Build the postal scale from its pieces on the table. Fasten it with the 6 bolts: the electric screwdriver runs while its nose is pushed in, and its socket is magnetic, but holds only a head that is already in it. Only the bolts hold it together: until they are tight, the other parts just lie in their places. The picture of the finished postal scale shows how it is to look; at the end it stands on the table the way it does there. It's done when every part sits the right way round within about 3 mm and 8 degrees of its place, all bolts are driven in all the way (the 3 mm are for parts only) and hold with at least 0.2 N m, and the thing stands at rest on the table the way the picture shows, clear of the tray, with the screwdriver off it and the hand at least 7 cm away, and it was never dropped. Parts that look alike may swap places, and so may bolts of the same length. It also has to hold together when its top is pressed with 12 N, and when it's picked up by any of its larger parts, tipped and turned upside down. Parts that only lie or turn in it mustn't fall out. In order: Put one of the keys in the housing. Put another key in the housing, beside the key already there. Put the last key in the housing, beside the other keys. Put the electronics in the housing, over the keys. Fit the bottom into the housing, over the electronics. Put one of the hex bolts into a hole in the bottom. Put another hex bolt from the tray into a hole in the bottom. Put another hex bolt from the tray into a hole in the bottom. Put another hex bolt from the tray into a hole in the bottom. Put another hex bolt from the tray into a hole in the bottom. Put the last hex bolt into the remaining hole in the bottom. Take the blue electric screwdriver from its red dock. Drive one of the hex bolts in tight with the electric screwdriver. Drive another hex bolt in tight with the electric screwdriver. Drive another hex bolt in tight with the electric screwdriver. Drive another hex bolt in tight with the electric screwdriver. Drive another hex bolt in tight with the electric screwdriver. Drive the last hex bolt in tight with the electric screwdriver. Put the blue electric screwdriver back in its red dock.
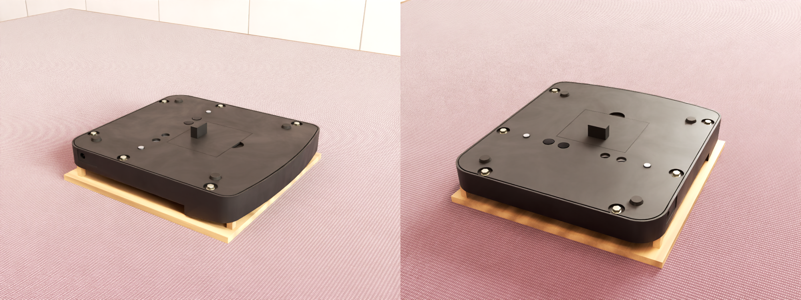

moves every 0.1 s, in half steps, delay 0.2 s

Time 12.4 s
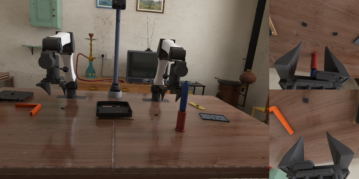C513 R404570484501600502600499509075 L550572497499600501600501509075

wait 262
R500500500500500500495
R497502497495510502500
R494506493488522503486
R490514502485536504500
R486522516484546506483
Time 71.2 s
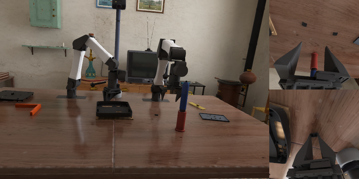C513 R458595542497600500437498577021 L550572497499600501600501509075

hold
hold
hold
hold
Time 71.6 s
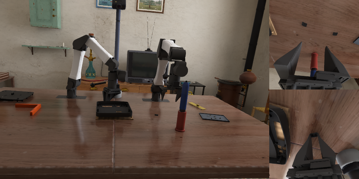C513 R457596542497600500437498577021 L550572497499600501600501509075

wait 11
R496506500
R501502498497500501515
R501498498498500499510
hold
hold
hold
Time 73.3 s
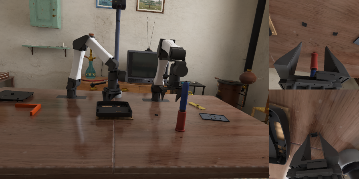C513 R457595542497600500437498577031 L550572497499600501600501509075

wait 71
R501496498 L499494502
R499484502500500500500 L498480505497498501500
R492474503502504501500 L492464508497498503500
R477470497503508503500 L479452504493500501500
R463466486501516503500 L459448493490506502493
R446462469501526498500 L433462479488514503500
R426466454499540497500 L404484475490522502485
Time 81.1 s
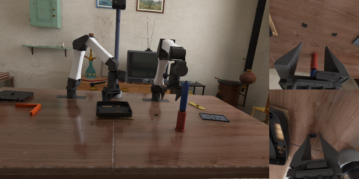C513 R455594542494600501438496578031 L549570498499600501600501509075

R398474444501550498500 L379508488497530503500
R377484441503560503500 L361526502503534503493
R368492437505566504500 L354534510505536504500
R372494433504570502500 L352538518507536503493
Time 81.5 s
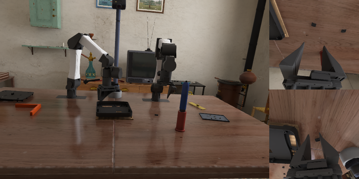C513 R444590533497600500456498590031 L534568496498600498600502494053

R380490425501570498500 L355542526508534501500
R384486422499570497500 L358542535508534501493
R382490426501568498500 L358540544506534501500
R379494431504566500500 L363538553505534502494
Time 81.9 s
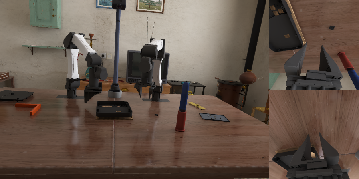C513 R425589521497600502493498600031 L513572500498600501596502473039

R380492430504564500500 L364536565504534502500
R386492426503560497500 L369534573506534501500
R398496429503552497500 L374536582506534501500
R409500438502544496500 L380538589507534499500
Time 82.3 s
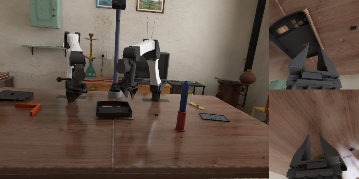C513 R406588510497600503530498596031 L493575509498600502589503455033

R430502451502532496500 L386536594507534499500
R451502467503520497500 L392536596505534498503
R474502480503510497500 L395536598504534500500
L401540596502534501495
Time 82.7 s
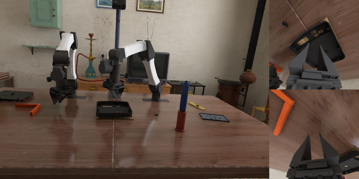C513 R393588502498600503550498587031 L476579523500600505578503438036

L410542589501530503500
L424542578500526504500
L447546560501518503500
L468548543502510501500
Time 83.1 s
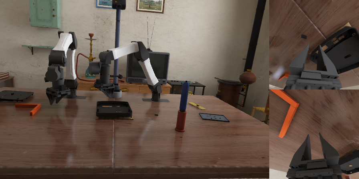C513 R391588501498600504551498586031 L464584538501600506565504424031

L490548528503504497500
L502544516505500493500
L504534511
hold
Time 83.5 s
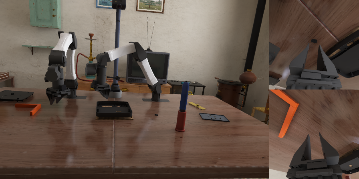C513 R391588501499600504551497586031 L461588543501600506561504421031

hold
L502518505
hold
hold
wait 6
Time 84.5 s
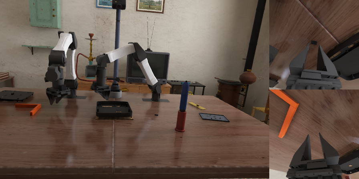C513 R391588501499600504551497586031 L461589543501600506561504421031

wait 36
L502516505
hold
hold
hold
hold
hold
hold
hold
hold
hold
hold
hold
hold
L501522503500498496500
L501528498495498496500
L504536500494500493500
L507542503493500490500
L508542508
L505540509495500491500
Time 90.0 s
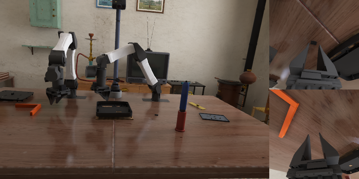C513 R391588501499600504551497586031 L461591542502600504561502421031

L504538506497500492500
L503534503497500492500
L503532503
L505528504
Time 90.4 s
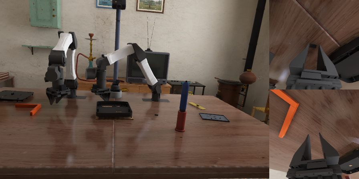C513 R391588501499600504551497586031 L461594543504600502561499421031

L506526507499500493500
hold
hold
hold
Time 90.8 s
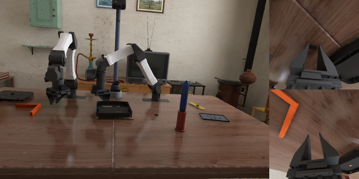C513 R391588501499600504551497586031 L461595543504600501561498421031

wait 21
L505520504502500495500
L505522502
L507526503503500493500
L507530503
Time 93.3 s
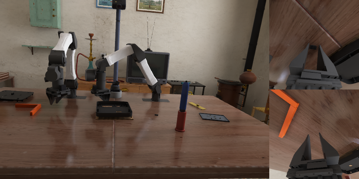C513 R391588501499600504551497586031 L461595543505600501561498421031

L507528503503500493500
L505524502
L504514502502500496500
L504504502501500498497
hold
L502504501501500498497
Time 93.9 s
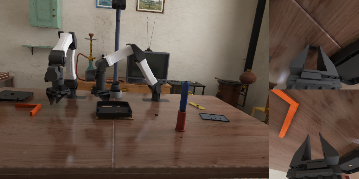C513 R391588501499600504551497586031 L462596543505600502561498421031

hold
L502504501501500498497
hold
L502504501501500498497
